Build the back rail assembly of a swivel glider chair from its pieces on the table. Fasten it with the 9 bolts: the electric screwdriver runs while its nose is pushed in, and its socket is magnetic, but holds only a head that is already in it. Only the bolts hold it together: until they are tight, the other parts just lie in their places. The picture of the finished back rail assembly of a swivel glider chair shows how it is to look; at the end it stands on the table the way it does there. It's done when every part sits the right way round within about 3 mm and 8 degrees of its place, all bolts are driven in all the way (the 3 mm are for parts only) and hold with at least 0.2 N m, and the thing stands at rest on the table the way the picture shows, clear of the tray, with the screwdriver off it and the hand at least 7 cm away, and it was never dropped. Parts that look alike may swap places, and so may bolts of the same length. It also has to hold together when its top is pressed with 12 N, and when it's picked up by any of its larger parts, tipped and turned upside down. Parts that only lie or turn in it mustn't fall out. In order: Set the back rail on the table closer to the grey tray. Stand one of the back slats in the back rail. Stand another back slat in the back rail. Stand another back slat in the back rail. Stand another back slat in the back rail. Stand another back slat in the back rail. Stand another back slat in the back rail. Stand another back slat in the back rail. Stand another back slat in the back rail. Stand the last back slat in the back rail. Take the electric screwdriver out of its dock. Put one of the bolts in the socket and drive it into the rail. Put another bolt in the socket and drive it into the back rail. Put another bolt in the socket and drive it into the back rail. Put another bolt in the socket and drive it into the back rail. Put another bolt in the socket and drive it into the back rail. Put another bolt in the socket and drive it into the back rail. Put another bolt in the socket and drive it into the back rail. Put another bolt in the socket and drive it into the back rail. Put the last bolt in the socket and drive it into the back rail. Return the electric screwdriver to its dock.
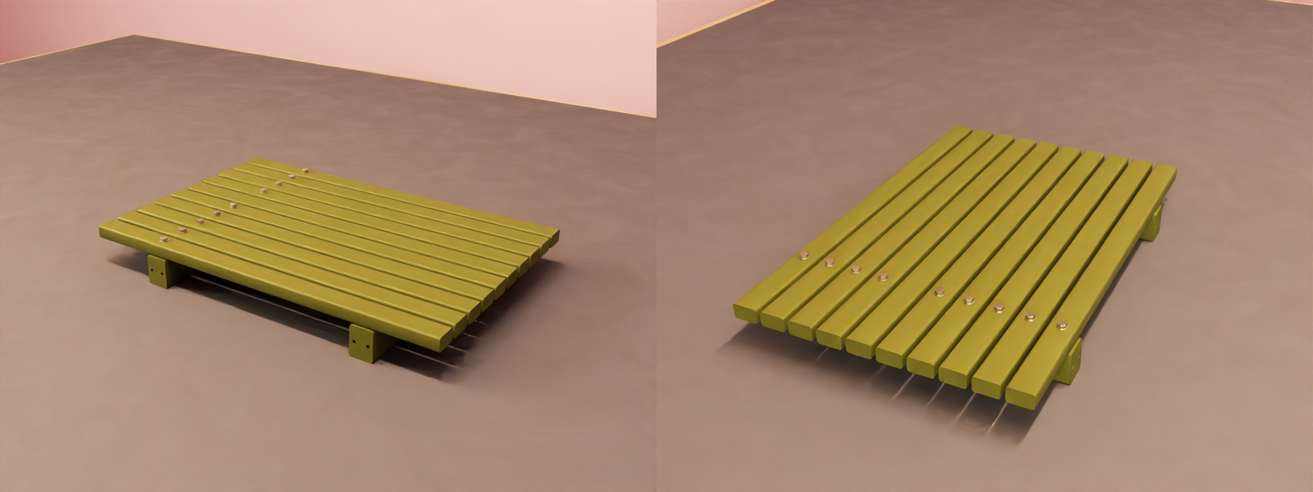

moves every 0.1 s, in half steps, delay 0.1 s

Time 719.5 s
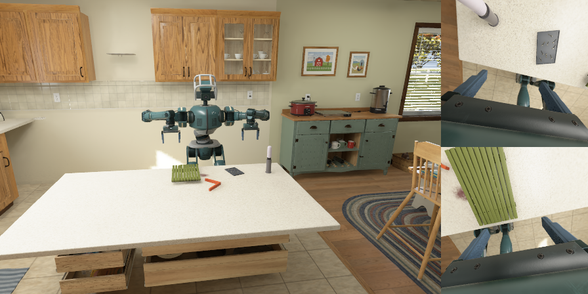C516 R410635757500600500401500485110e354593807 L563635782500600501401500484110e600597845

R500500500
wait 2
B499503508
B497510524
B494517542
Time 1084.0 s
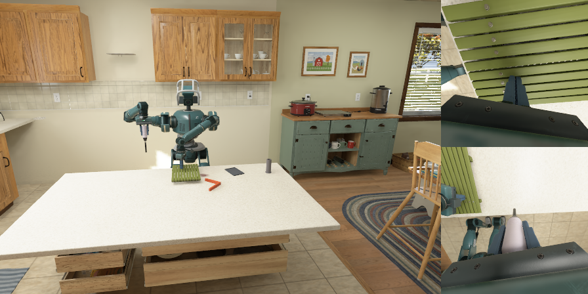C516 R361619755500600500405500468033e317593809 L428685753500600500480500402002e483601794

L500486500
L500484500
L500478500
L500474500
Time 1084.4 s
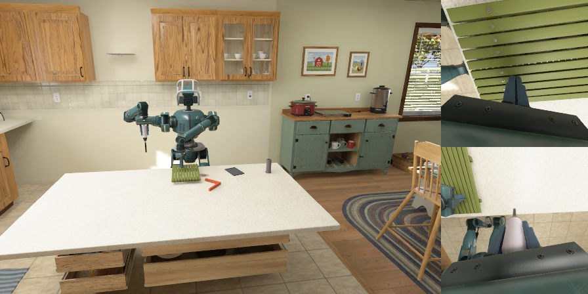C516 R361619755500600500405500468033e317593809 L428682753500600500480500402002e484599794

L498476501
L498486501e495486502
hold
L500498500
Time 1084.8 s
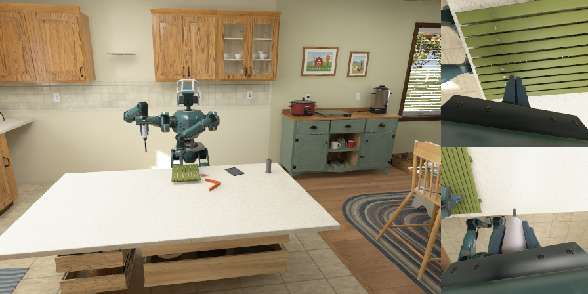C516 R361619755500600500405500468033e317593809 L427678753500600500480500402002e484596795

hold
hold
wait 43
L503500501
L513500500
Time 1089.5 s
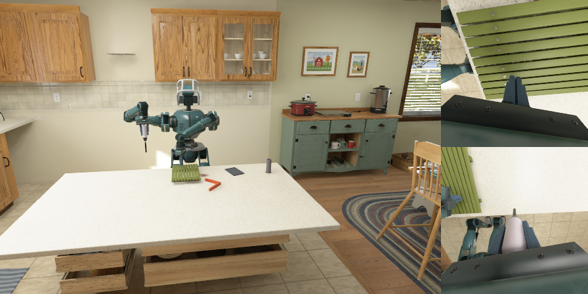C516 R361619755500600500405500468033e317593809 L428678753500600500480500402002e484596795

L533500500
L561502503
L585502507
L599502510
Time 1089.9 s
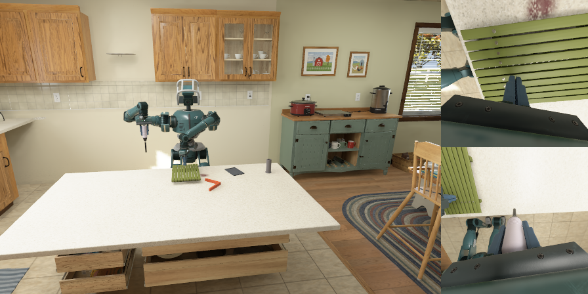C516 R361619755500600500405500468033e317593809 L439679754500600500480500402002e494593795

R503498501 L602500511
R513498500 L600500512
R528498503 L601500509e575484525
R553498506 L603500508
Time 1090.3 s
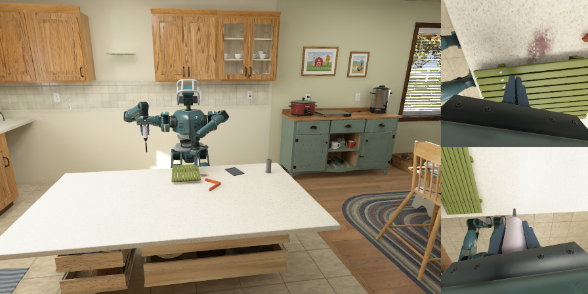C516 R365619755500600500405500469033e318593808 L463679756500600500480500402002e512590800

R577498511 L604500507e582504531
R600498512 L605500509
R610498514 L605500509e582516540
R610496515 L604500512e583526546
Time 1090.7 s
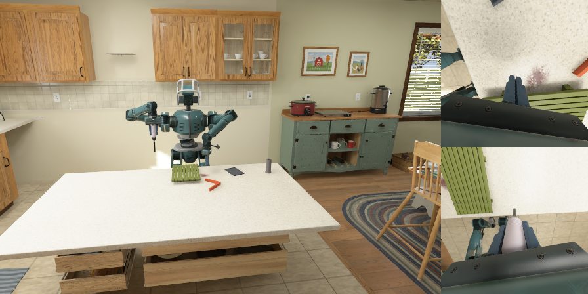C516 R383619757499600500405499468033e326589800 L483679758500600500480500402002e530591807

R608492514e562472463 L605502513
R607492513 L607502513
R609494512 L608498510e566526553
R609498512 L605496509
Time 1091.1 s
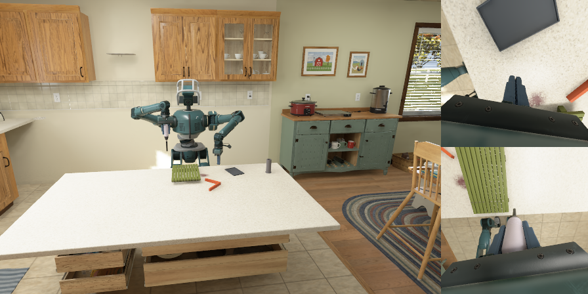C516 R406618760499600500405499468033e341583792 L505679761500600500480500402002e545596818

R609500512 L603496510
R606502511e586482476 L594500508
R604502512 L583512504
R603500514500502500500 L558532502
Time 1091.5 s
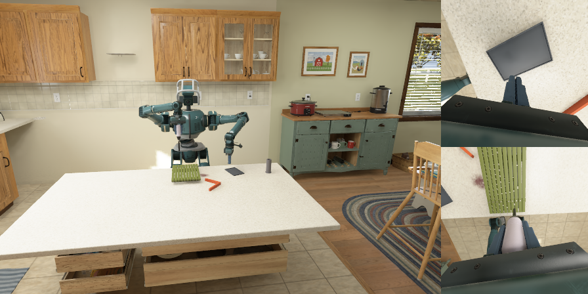C516 R429618763499600500405499469033e359580786 L525679762500600500480500402002e553600827

R601496518 L531548501
R586494516 L511550499e503534497
R568494513e561488503 L502542499
R546496510 L498530501
